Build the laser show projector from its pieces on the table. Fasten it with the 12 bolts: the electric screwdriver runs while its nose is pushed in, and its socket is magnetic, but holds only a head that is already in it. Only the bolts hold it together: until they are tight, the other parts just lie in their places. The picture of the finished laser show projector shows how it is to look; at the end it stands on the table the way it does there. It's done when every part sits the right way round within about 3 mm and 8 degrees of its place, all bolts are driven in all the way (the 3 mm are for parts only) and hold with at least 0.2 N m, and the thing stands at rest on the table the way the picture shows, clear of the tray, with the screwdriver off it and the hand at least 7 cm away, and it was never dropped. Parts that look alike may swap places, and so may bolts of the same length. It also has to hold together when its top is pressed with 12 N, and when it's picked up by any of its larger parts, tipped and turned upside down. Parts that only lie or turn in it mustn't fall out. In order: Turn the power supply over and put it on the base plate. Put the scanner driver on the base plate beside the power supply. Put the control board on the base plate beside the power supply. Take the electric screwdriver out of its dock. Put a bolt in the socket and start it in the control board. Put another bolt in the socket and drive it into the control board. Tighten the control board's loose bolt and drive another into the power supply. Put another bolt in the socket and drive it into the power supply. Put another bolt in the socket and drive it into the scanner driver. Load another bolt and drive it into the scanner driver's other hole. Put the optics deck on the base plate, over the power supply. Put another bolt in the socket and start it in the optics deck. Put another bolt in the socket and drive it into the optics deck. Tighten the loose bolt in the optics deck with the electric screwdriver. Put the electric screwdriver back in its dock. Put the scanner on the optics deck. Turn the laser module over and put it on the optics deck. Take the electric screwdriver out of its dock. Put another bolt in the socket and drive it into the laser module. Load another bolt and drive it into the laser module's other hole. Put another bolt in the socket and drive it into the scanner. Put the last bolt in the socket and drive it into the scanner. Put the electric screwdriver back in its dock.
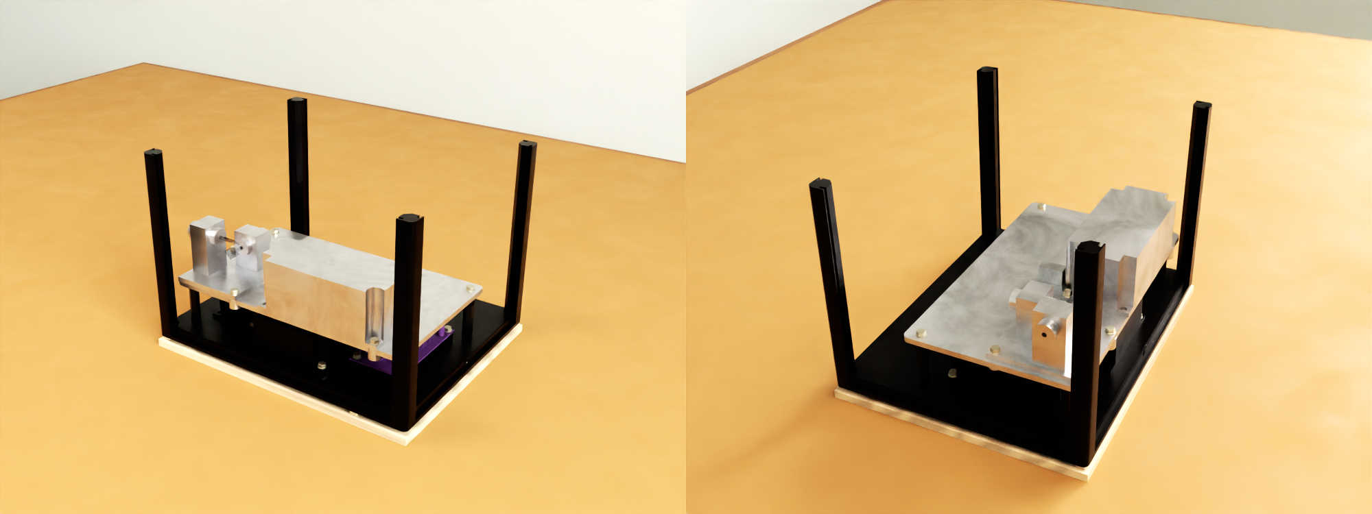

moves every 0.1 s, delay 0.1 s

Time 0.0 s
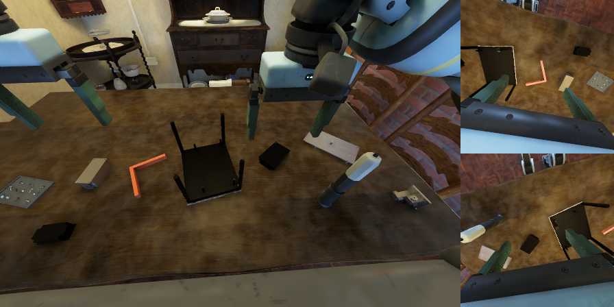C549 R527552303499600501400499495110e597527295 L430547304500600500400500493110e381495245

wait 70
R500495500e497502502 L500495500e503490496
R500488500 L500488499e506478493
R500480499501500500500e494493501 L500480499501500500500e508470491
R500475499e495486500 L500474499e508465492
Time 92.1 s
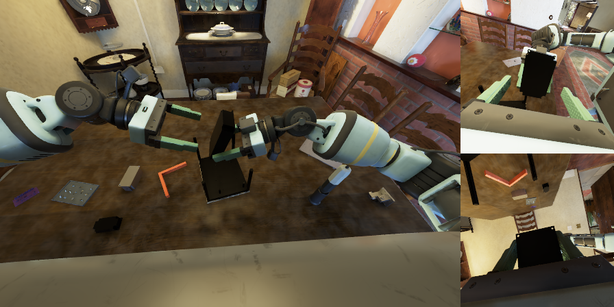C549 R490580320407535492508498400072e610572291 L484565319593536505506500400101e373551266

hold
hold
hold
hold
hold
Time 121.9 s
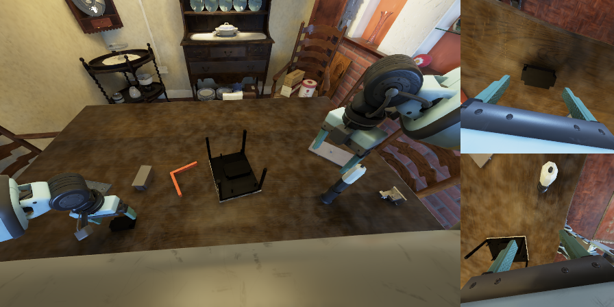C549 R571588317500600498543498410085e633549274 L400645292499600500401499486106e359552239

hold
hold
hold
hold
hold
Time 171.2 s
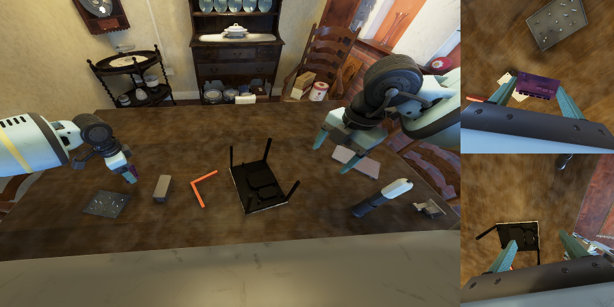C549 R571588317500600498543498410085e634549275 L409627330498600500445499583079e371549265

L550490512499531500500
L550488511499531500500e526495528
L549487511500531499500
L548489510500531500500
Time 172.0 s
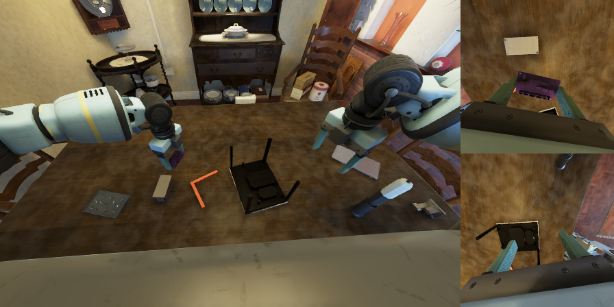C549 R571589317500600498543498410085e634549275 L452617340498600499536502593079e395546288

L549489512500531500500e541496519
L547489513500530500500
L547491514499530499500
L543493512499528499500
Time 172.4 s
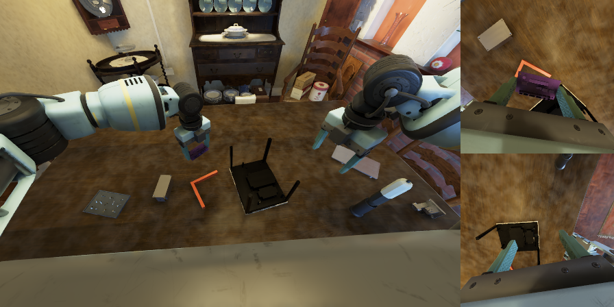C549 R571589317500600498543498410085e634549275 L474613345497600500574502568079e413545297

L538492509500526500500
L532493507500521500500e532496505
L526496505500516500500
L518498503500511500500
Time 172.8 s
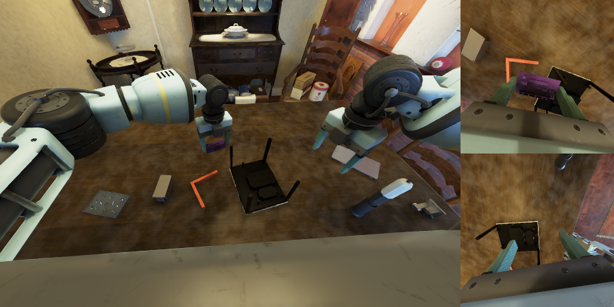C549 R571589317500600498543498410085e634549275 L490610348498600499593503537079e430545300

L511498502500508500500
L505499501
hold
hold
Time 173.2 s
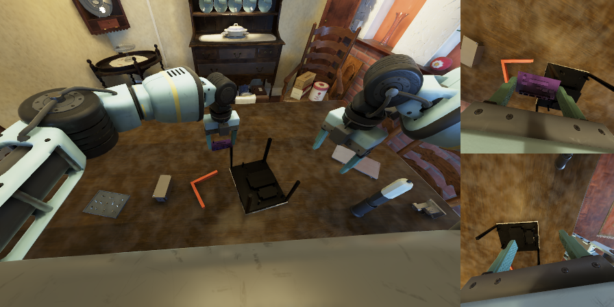C549 R571588317500600498543498410085e634549275 L494609349497600499596503528079e436545301

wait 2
B500497500
B500492500
B500486500
B500479500
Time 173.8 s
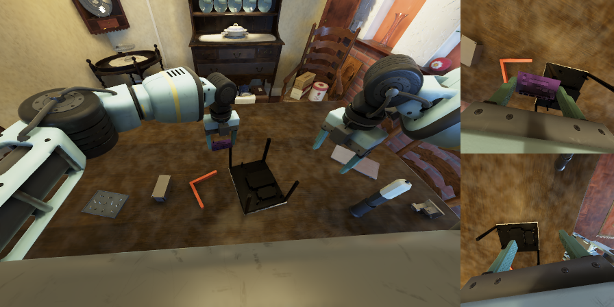C549 R572588317500600498543498410085e634549274 L494609349498600499596502528079e435545301

B500474500
B500470499
B500467499
B500465500
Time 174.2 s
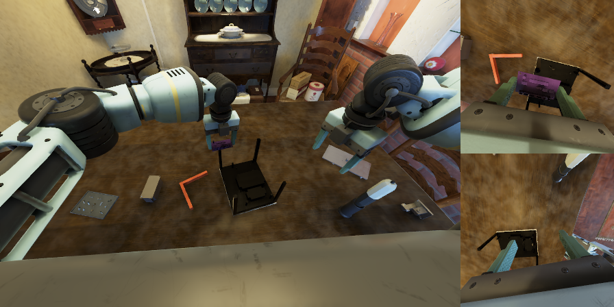C549 R571588317500600498543498410085e632549274 L494609349497600499596503528079e434545301

B500466500
B500467499
B500470499
B500474500
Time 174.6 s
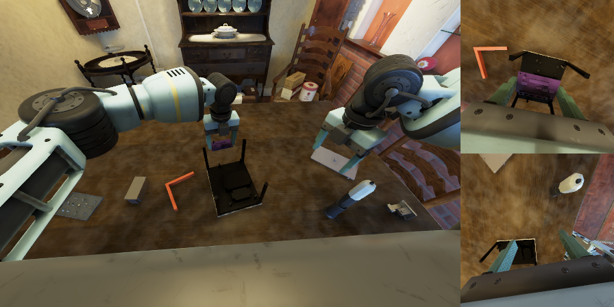C549 R571588317500600498543498410085e632549274 L494609349497600499596503528079e434545301

B500479500
B500484500
B500490500
hold
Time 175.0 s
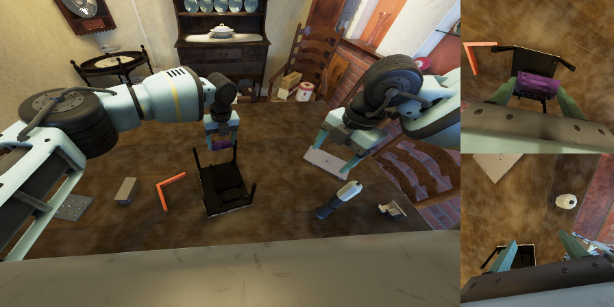C549 R571589317499600498543498410085e633549274 L494609349497600499596503528079e435545301

L499500500
hold
hold
hold
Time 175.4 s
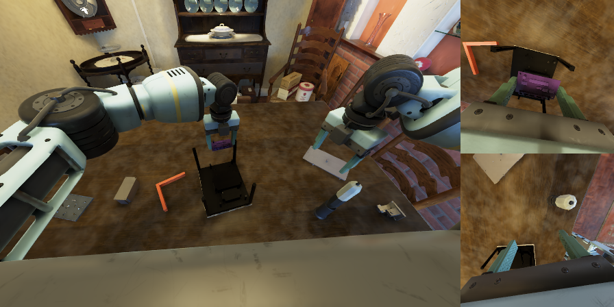C549 R571588317500600498543498410085e634549274 L494609349497600499596503528079e436545301

hold
hold
hold
hold
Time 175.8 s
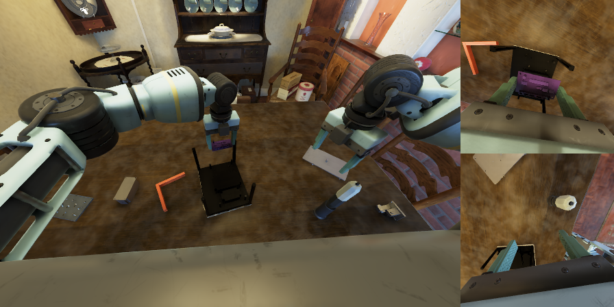C549 R571588317500600498543498410085e634549274 L494609349497600499596503528079e436545301

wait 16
L500502500
L500507500
L500515501
L499525501
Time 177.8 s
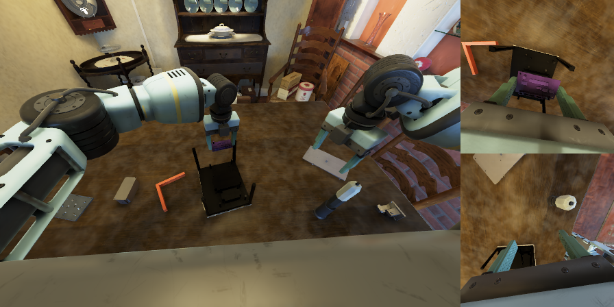C549 R571588317500600498543498410085e634549275 L494611349497600499596503528079e436546301

L498535501
L498545501
L499549500e507525498
L501550499
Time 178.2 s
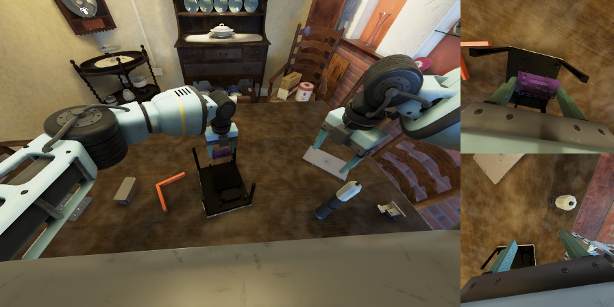C549 R571588317500600498543498410085e634549274 L493625350497600499596503528079e437554301

L502545500
L501538499501500500500
L500528500
L500518500
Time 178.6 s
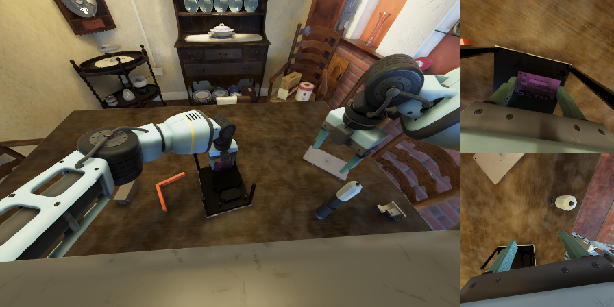C549 R571588317500600498543498410085e634549274 L494645349497600499596503529079e442565299

L499509500
hold
L500501500
hold
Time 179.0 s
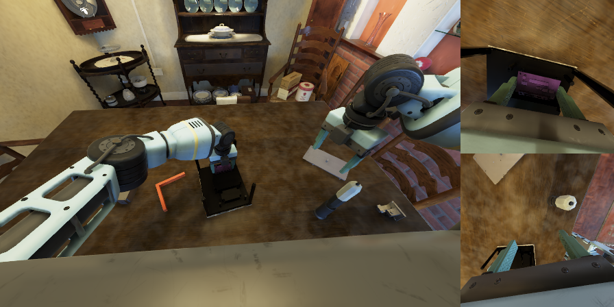C549 R571588317500600498543498410085e634549274 L493650349497600500596503529079e443568298

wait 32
L500501500
L500502500500500499500
L500504500
L499505501
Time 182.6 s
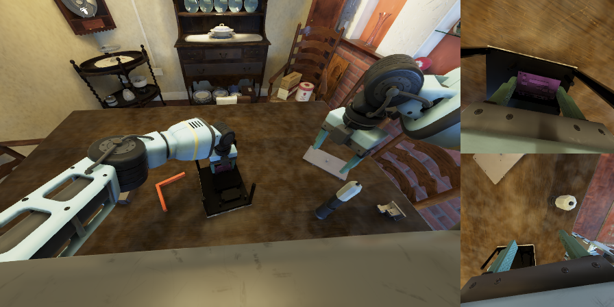C549 R571588317500600498543498410085e634549274 L494650349498600500596502529079e443569298

L500504501
L500503500
L500502500
hold
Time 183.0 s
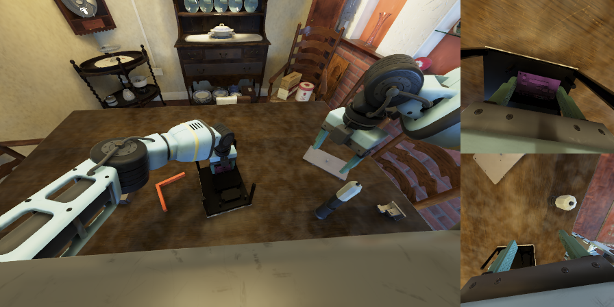C549 R571588317500600498543498410085e634549274 L493652349498600500596502529079e444570297

L500501500
hold
hold
hold
hold
L500500500
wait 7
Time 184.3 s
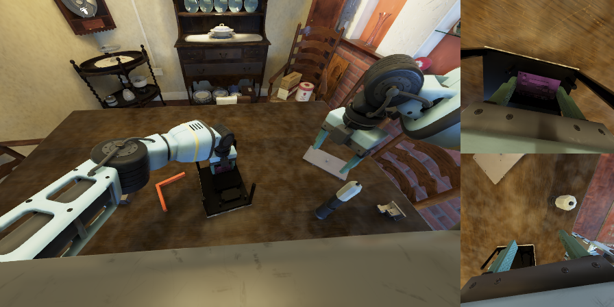C549 R571588317500600498543498410085e634549274 L493652349498600500596502529079e444570297

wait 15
L500500500500500500514
L500500500500500500513
hold
hold
hold
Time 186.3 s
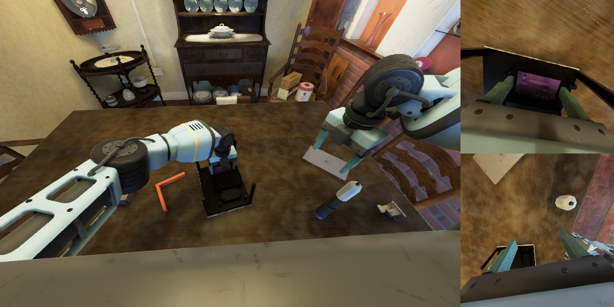C549 R571588317500600498543498410085e634549274 L493652349498600500596502529092e444570297

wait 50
L500498500
L500496500
L500493500
L500489500e497490502
L499483500
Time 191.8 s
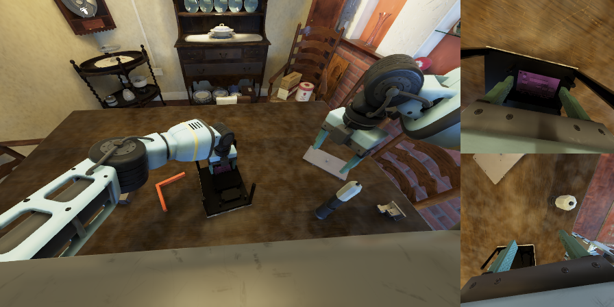C549 R571588317500600498543498410085e634549274 L493651349498600500596502529092e443569298

L498479499
L495477496
L491474494
L484473491500499500500
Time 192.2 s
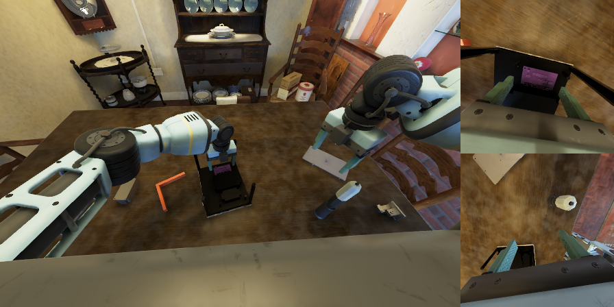C549 R571589317500600498543498410085e634549274 L492642349498600500596502529092e439563299

L480473487
L473473484e461478498
L468473481499499499500
L464474477
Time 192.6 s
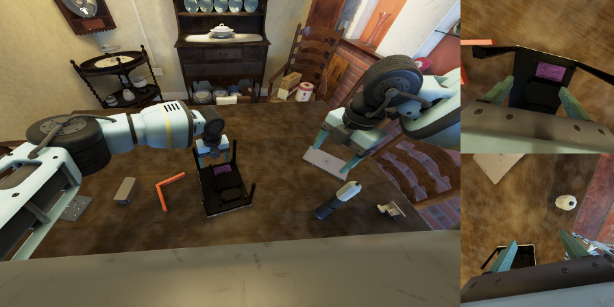C549 R571588317500600498543498410085e634549274 L484630343498600501596502529092e424555299

L463473476500499500500
L461474476500499500500
L459474476e456481479
L459474477499499500500
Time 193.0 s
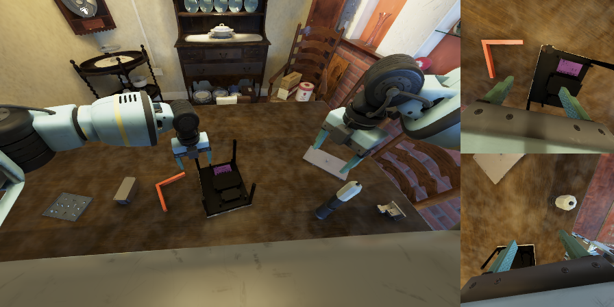C549 R571588317499600498543498410085e634549274 L468619333499600501595501531092e404547293

L459473477499499500500
L460473476499499500500
L460473476499499500500
L461473476e466487465
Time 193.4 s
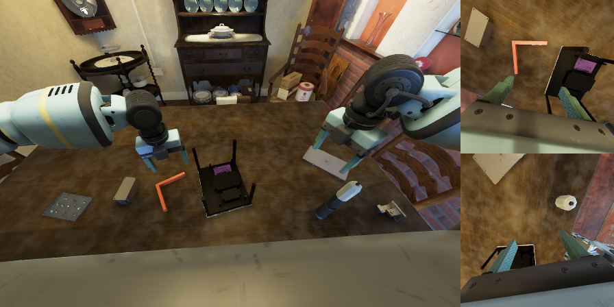C549 R571588317499600498543498410085e634549274 L450607323499600501595500532092e386540281

L461474475499499500500
L463476478
L466480480499499500500
L471481484
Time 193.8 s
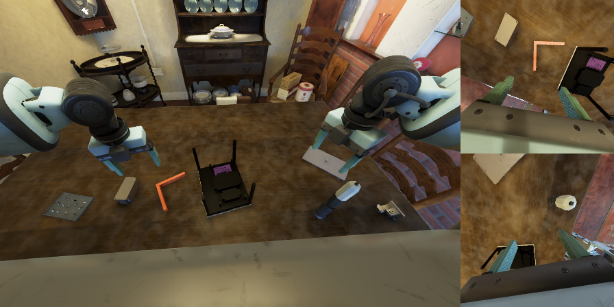C549 R571589317499600498543498410085e634549275 L434596313500600501594500533092e372537266

L477486487
L484490492
L490494496
L494497498
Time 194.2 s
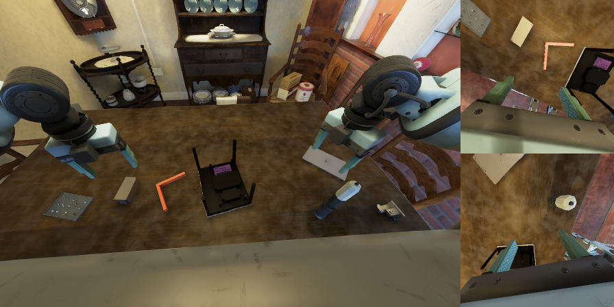C549 R571589317500600498543498410085e634549275 L423590307500600501594500534092e366536255

L498499499500499500500
L500500500
hold
hold
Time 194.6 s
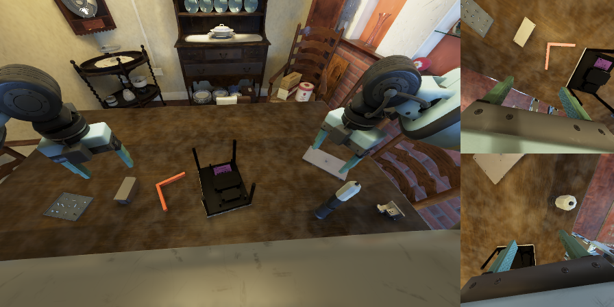C549 R571589317500600498543498410085e634549275 L422589307500600501594500535092e365536254

B499498500
B495492500
B491484501
B487477501
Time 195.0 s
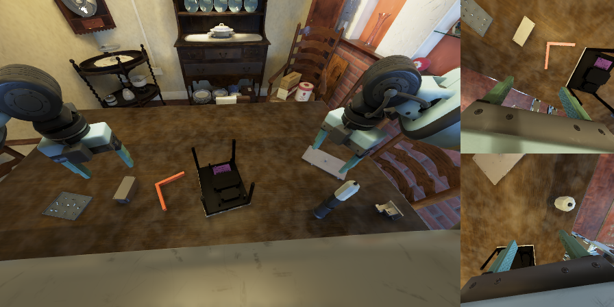C550 R572589317500600498543498410085e634549274 L422589307500600500594500535092e365536254

B484472501
B482469501
B482468501
B483470501
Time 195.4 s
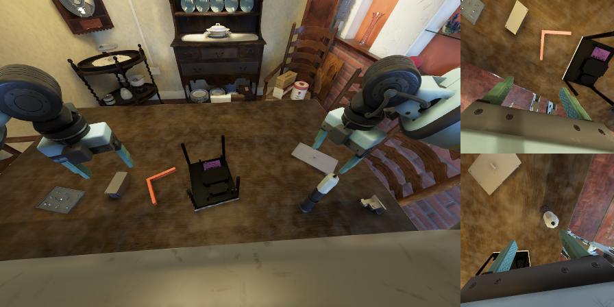C549 R571589317500600498543498410085e632549275 L422589307500600500594500535092e363536255

B486475501
B489481501
B493488500
hold
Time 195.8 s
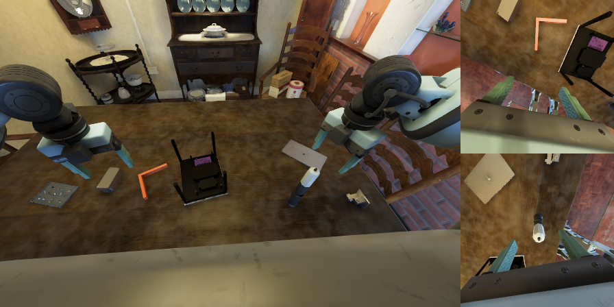C549 R571589317499600498543499410085e632549275 L422589307500600501594500535092e364536254

hold
hold
hold
hold
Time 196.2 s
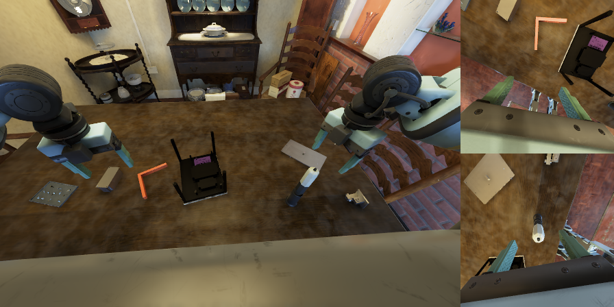C549 R571589317500600498543498410085e634549274 L422589307500600500594500535092e366536254

hold
hold
hold
hold
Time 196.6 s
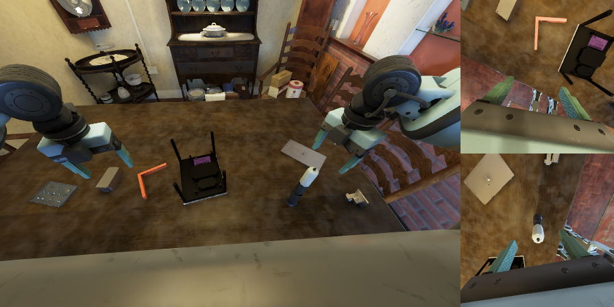C549 R571589317500600498543498410085e634549275 L422589307500600500594500535092e365536254

hold
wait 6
R500500500500499500479
R498502499500497500500
R496504498500494500487
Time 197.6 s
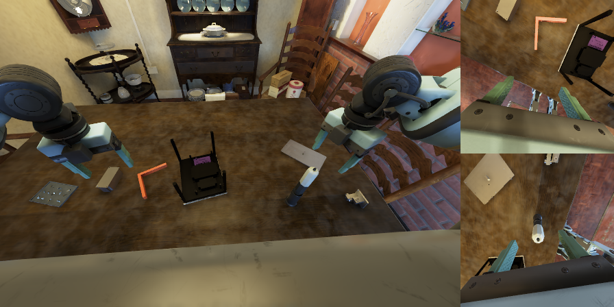C549 R571589317500600498544498410076e634549275 L422589307500600500594500535092e365536254

R494505497500490500500
R492506496500487500500
R491507496500486500500
R492507497500487500500
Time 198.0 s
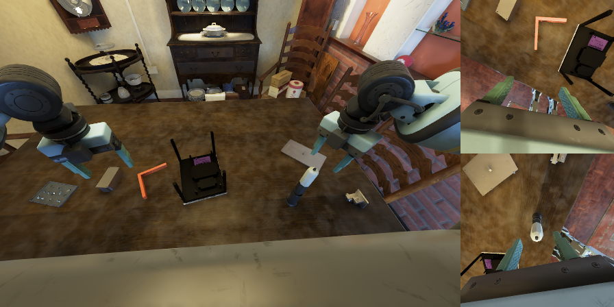C549 R569591316500600498556498417063e633550276 L422589307500600500594500535092e365536254

R494505498500489500500
R496504499500492500500
R498502499
hold
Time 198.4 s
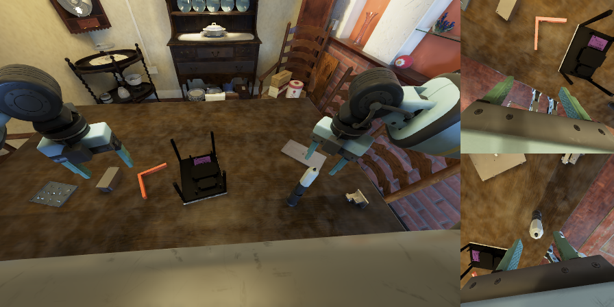C549 R566593315500600498569498427063e632551277 L422589307500600500594500535092e365536254

hold
hold
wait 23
R500500500500500500492
R500503500
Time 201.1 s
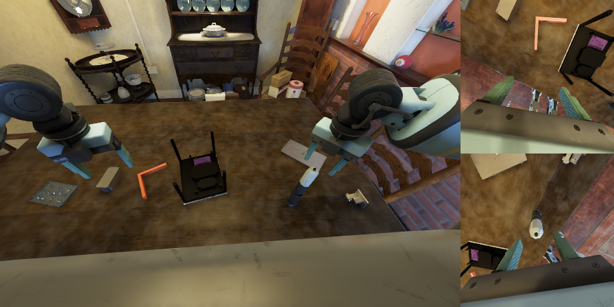C549 R566593315500600498569498428063e632551277 L422589307500600500594500535092e365536254

R500506500500500500486
R500512501
R500518501500499500500
R500523501
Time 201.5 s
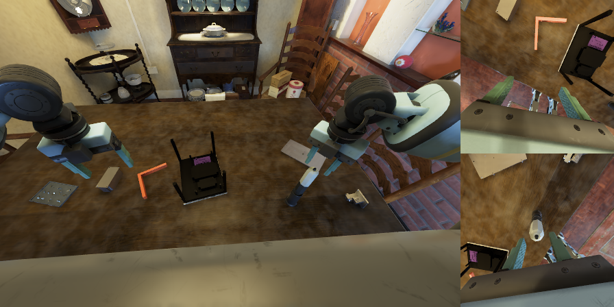C549 R566597315500600498569498428048e632552277 L422589307500600501594500535092e365536254

R500526501
R500527501
R500525500
R499521500
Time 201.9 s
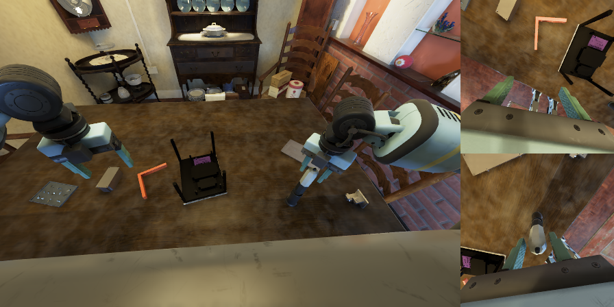C549 R566609316500600498570498428048e632557276 L422589307500600500594500535092e365536254

R499518500
R499514500
R500509500
R500505500
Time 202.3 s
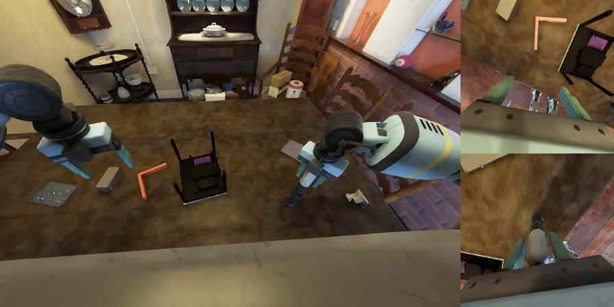C549 R566616316500600498570498428048e632560276 L422589307500600500594500535092e365536254

hold
hold
R500499500500500500460
R500499500500500500460
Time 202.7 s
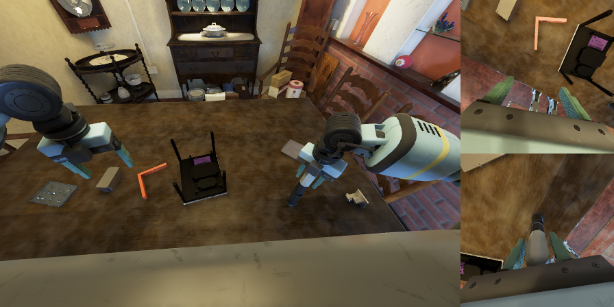C549 R566617316500600498570498428048e631560276 L422589307500600501594500535092e365536254

R500500500500500500460
R500500500500500500490
R499500500500500500490e500496500
R499500500500500500490
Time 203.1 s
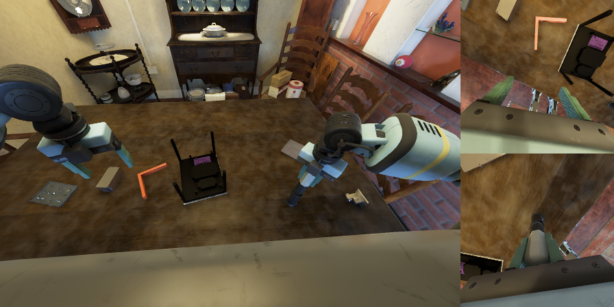C549 R566616316500600498570498428033e631560276 L422589307500600500594500535092e365536254

hold
hold
hold
hold
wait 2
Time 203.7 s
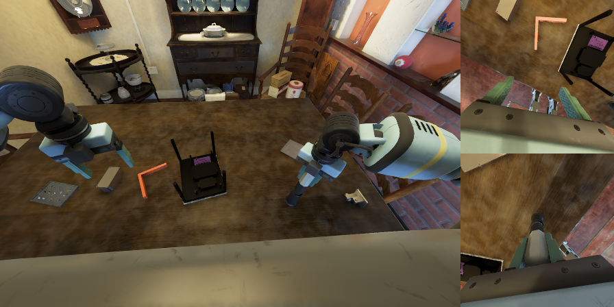C549 R565617316501600498570498428033e631560276 L422589307500600501594500535092e365537254

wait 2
R500500500
R500497500
R500493499
R500486499
R500479500
R499474501
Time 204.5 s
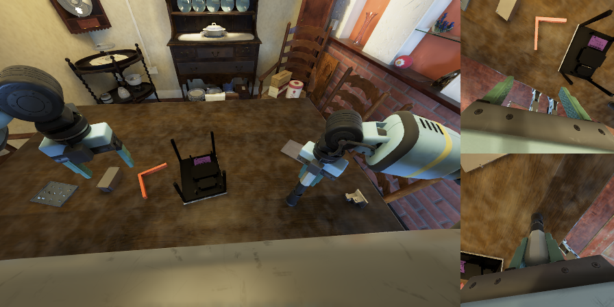C549 R566614315500600498570498428033e632559276 L422589307500600500594500535092e365537254

R499472500
R500470499
R501469499
R501472499
